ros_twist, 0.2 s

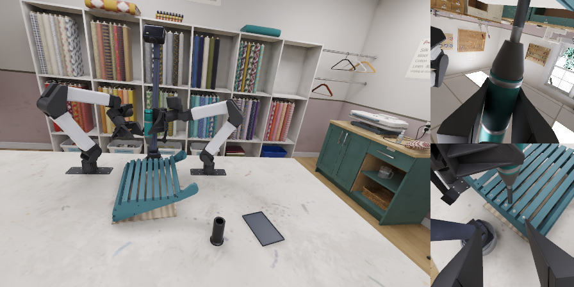R 40 -72 196, 49 62 -61, 83 -55 10, 62. L 114 -12 241, 73 -68 -6, 68 73 1, 37. Camera 990 135 556, -91 18 -37, 15 98 11

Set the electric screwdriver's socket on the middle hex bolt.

right_twist: {linear: {x: 0.000, y: 0.000, z: 0.000}, angular: {x: 0.00, y: 0.00, z: 0.00}}
right_gripper: {position: 0.062}
left_twist: {linear: {x: 0.000, y: 0.000, z: 0.000}, angular: {x: 0.00, y: 0.00, z: 0.00}}
left_gripper: {position: 0.027}
